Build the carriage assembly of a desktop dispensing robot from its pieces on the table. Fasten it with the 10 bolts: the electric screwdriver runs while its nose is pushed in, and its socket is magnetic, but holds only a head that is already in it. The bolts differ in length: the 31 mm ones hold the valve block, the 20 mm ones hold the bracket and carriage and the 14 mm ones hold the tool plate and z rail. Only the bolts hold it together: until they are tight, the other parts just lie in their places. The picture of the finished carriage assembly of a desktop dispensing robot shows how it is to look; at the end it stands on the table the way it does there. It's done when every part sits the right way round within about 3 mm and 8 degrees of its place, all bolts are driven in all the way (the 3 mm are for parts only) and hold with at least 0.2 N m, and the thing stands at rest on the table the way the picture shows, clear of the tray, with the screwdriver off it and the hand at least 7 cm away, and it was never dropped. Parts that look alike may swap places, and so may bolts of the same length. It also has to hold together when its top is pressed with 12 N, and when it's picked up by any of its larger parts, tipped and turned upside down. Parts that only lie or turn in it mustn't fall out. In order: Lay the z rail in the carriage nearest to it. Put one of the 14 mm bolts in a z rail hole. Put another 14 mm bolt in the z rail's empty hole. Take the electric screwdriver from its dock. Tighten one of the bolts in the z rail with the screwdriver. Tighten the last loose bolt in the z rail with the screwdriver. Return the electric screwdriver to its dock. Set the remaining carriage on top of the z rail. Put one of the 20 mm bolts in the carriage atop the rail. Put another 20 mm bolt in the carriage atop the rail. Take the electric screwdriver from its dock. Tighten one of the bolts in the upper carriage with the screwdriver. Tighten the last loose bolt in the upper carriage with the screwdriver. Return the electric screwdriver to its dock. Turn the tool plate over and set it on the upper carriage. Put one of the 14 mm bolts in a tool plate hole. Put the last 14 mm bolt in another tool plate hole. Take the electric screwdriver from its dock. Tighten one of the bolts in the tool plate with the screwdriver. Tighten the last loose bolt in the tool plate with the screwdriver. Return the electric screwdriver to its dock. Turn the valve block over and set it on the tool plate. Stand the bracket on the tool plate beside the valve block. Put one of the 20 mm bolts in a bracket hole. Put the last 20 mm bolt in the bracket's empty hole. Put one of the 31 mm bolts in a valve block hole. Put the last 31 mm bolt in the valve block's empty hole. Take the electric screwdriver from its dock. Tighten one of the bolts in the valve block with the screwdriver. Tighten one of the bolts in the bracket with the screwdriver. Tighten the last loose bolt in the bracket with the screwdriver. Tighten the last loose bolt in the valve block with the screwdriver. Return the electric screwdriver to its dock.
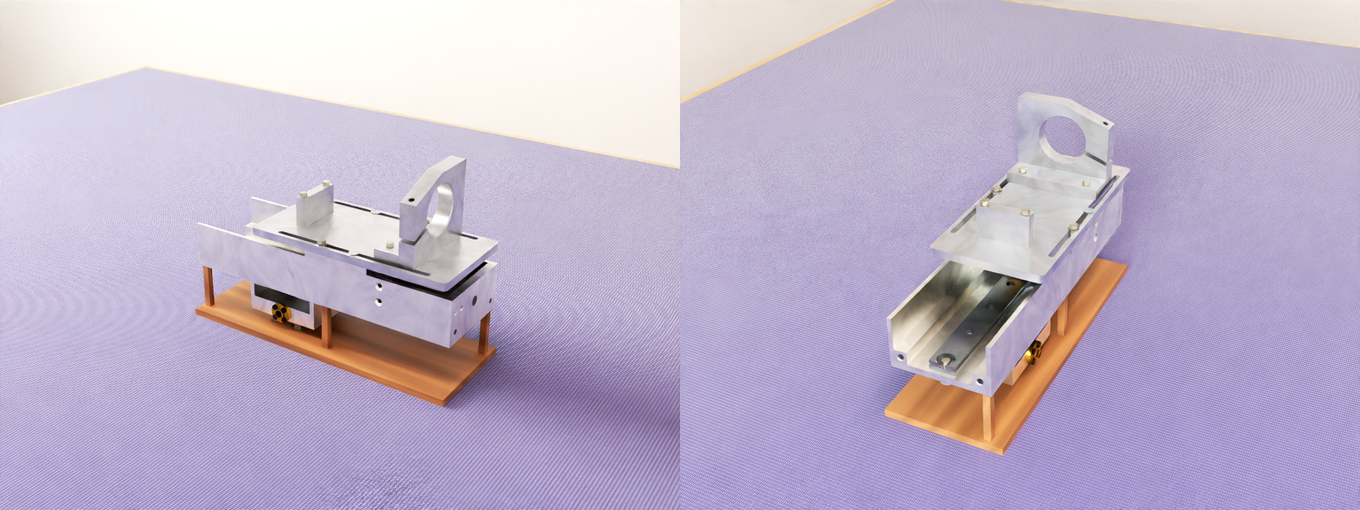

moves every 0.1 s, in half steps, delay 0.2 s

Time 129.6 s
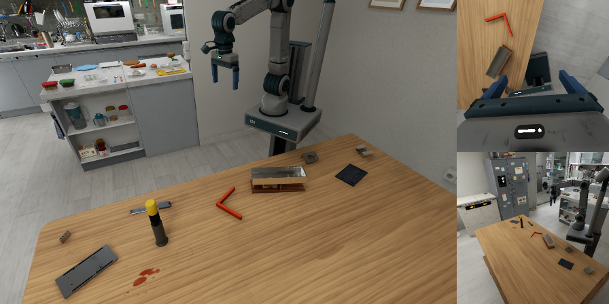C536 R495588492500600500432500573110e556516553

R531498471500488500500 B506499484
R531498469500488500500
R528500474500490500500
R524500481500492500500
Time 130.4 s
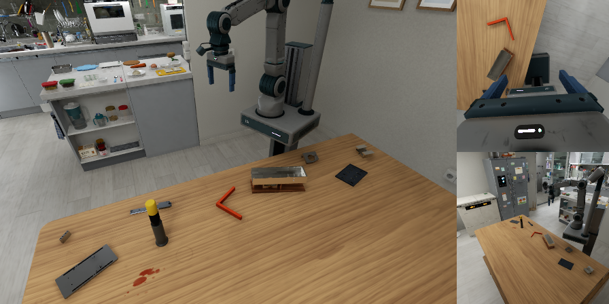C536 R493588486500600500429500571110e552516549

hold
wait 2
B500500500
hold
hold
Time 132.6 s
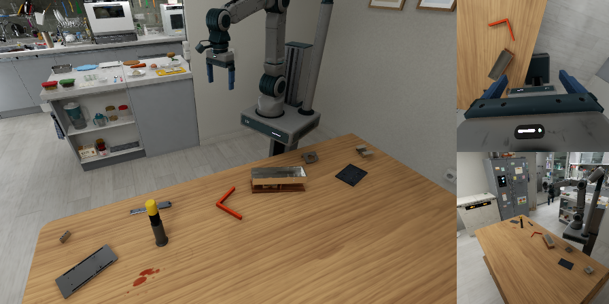C536 R492586485499600499430500571110e551516548

R441576450497510511460
R441576450495510514460
R441576452494510516474
R441576452494512516500
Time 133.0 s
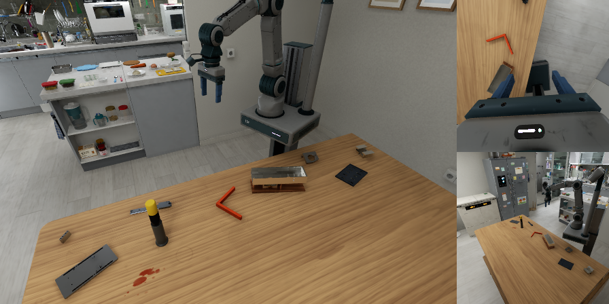C536 R481598476492600498434496575069e542518539

R442578454492512517500
R439580450492512517500
R441578452492512517500
R442576454492514517500
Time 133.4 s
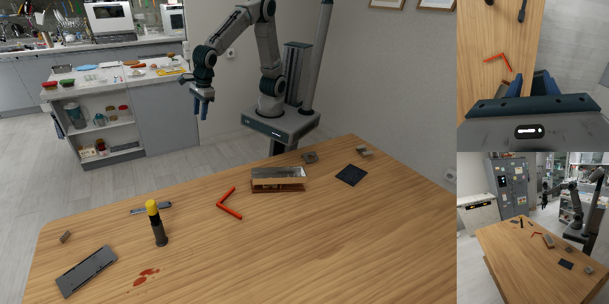C536 R469614466482598496441493580043e533523529

R440576456491512519500
R440580456491512519500
R442578455490512517500
R444576455490512517500
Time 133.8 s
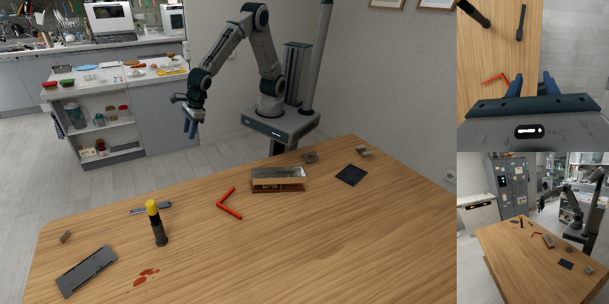C536 R459628457472596494448491585043e525530516

R446572452488512518500
R446574452488512518500
R445576451488512518500
R446578452490512517500
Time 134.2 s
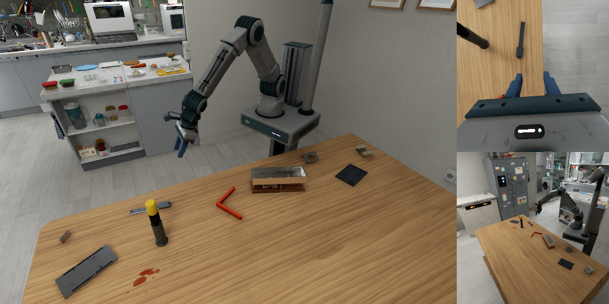C536 R446646447459591490458491590043e520541503

R448578452490510515500
R448576452488510516500
R447576450488508516500
R447576448489508513500
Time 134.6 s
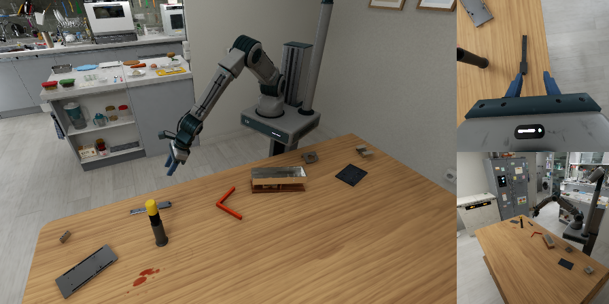C536 R436660438449585488465492593043e517556488

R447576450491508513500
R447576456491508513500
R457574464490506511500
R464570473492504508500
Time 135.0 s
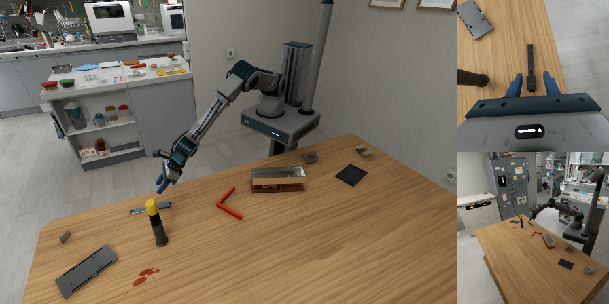C536 R424678427440579486472497596043e515577477

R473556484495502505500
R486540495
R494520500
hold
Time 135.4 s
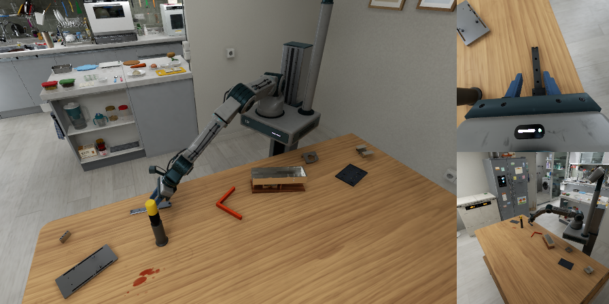C536 R416692421436575484476499597043e512596472

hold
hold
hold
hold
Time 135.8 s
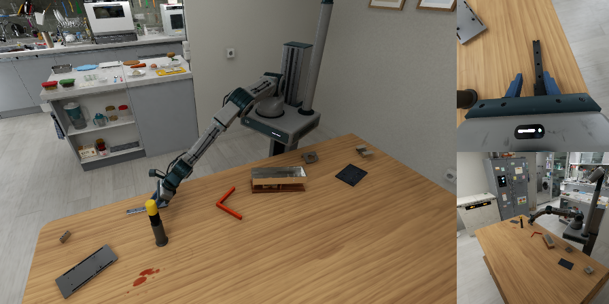C536 R416695421435574484476500597043e511599472

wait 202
R500496500
R500488500
R494478502
R484468502498500501500
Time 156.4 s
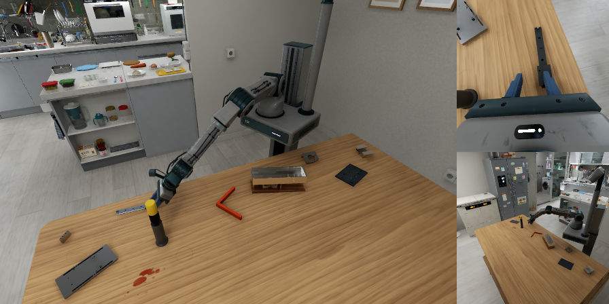C536 R416694421435574484476500597043e511599472

R466472503
R445486502500498500500
R435504503500496500500
R441518505
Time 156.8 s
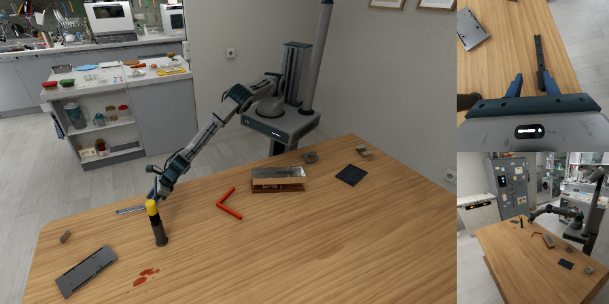C536 R412689421435574483476501597043e509596474

R461526502
R483528498
R494522500
hold
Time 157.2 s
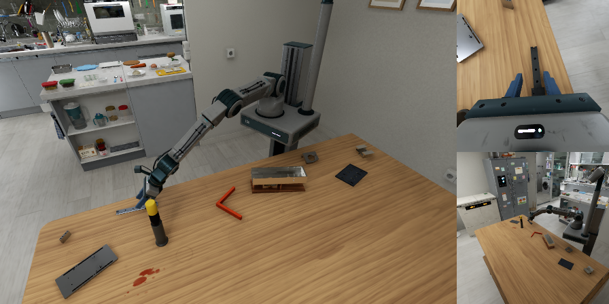C536 R401692422435574482474500597043e499604480

R500502500
hold
hold
hold
hold
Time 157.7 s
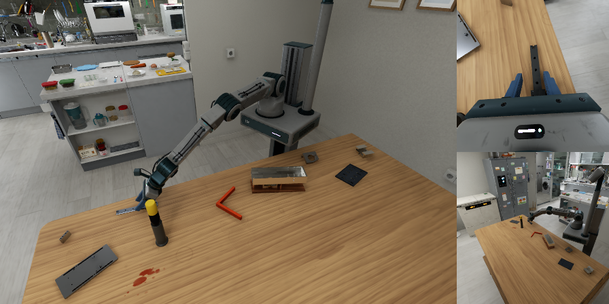C536 R400695422435574482474500597043e498608480

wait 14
R499502504500498500500
R500506508502498499500
R501516510502498499500
R500524508
R500522506500498500500
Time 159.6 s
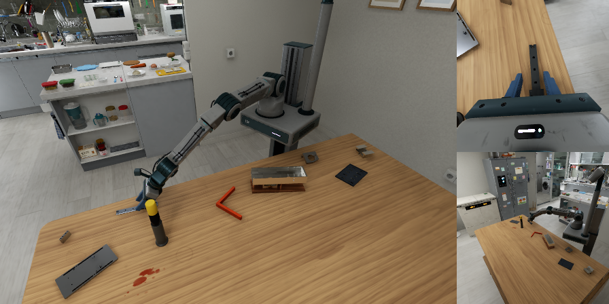C536 R400695423435574482473500596043e498607480

R501514502
R502508499
R500506500
R500502500
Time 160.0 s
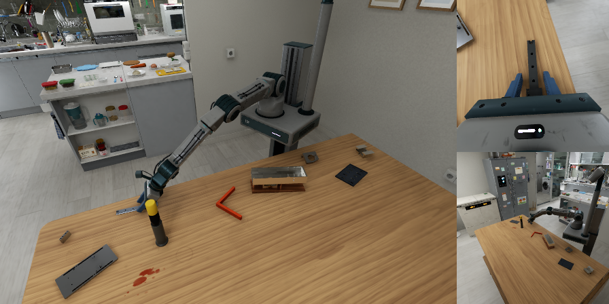C536 R401699424436574481472500596043e498609481

hold
R500500500
R500500500500500500460
R500500500500500500460
R500500500500500500474
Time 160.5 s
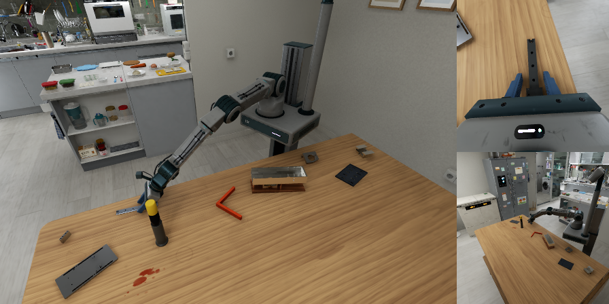C536 R401700424436574481472500596043e498610481

hold
hold
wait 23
R500492500
R502482499
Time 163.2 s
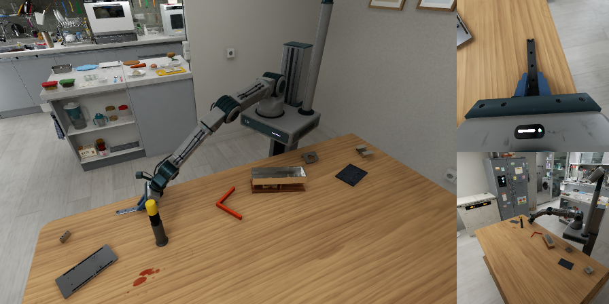C536 R401700424436574482472500596019e497610481

R514468505
R535458513501502498500
R560456517501504496500
R584462519500506494500
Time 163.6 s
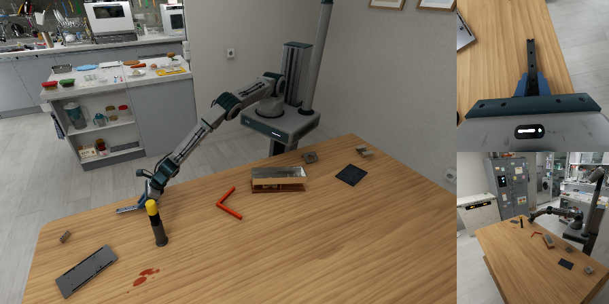C536 R401697424436574481472500596019e499607480

R600470519500506492500
R604472518502506491500
R603474520502508491500
R603478522502508491500
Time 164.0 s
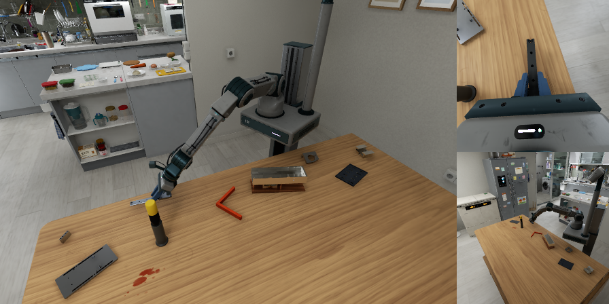C536 R420689428439577483475501597019e510589475

R604480524502508493500
R606480525502508493500
R606480525503510495500
R604478526503508495500
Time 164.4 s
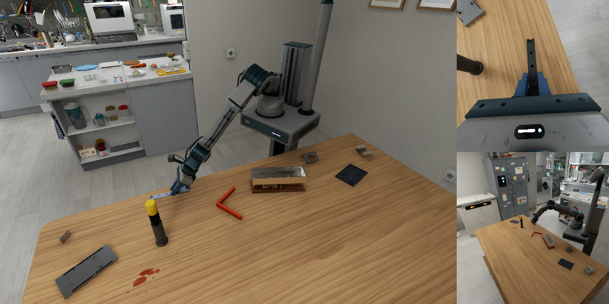C536 R440685432442581487480501598019e526576472

R602480526503508497500
R605482528503508497500
R606482525504510499500
R604478524504508499500
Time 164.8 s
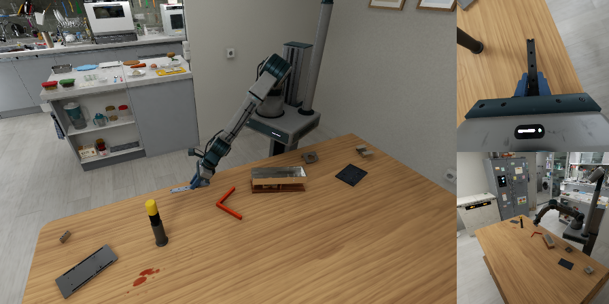C536 R462681437444582492486500599019e543567471

R601478522502508501500e593476516
R601480522502508501500
R603484522501506504500
R603484522502506506500
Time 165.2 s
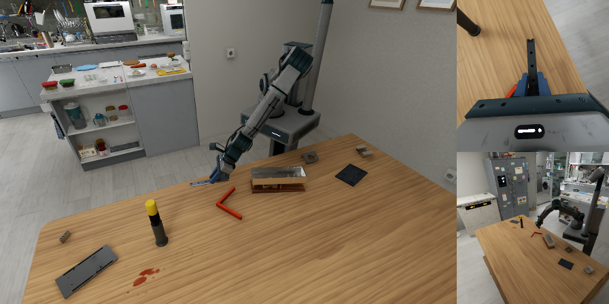C536 R483677442444583496491499600019e563562474

R604484524502506506500
R604484526502504506500
R602484526500502506500
R600484525500502506500
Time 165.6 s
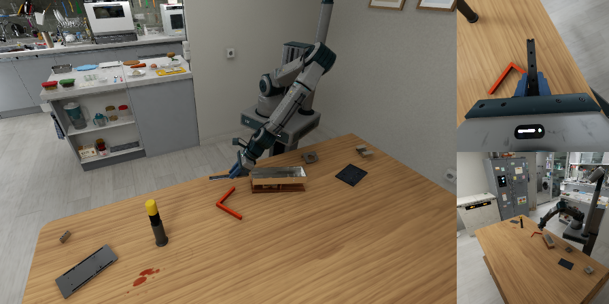C536 R504673446441581499495498600019e584560479

R599484521498502507500
R603484520498502507500
R605484521498502507500
R606486523498500507500
